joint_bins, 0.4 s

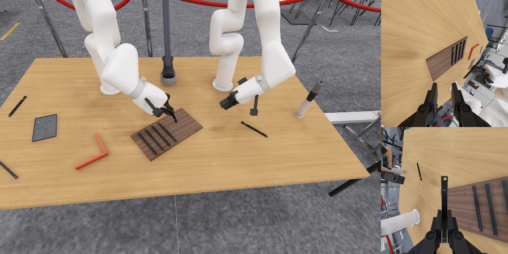R joints 53 -2 -23 138 68 40 -41, 420 -15 926, -1 70 -72, 30 -68 -67, 9. L joints -11 -10 -1 145 52 69 -21, 409 241 938, 0 -75 -66, 36 -62 70, 26. Camera 1005 -18 1514, -63 11 -77, 11 99 6

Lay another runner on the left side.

136 137 141 122 49 106 190 0 120 129 134 129 84 96 171 75
